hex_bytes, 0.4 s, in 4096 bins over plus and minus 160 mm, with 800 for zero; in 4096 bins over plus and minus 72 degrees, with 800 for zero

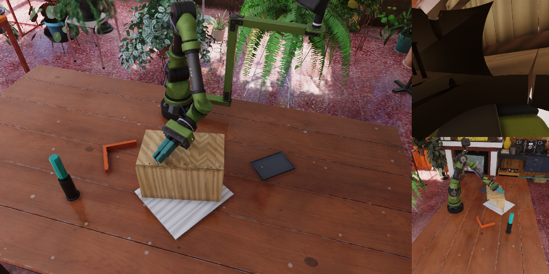R -130 685 613, -59 34 -73, 78 0 -63, 6. Camera 887, 2 70 72, 100 -2 0

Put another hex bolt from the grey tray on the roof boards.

830800811800800800C9C
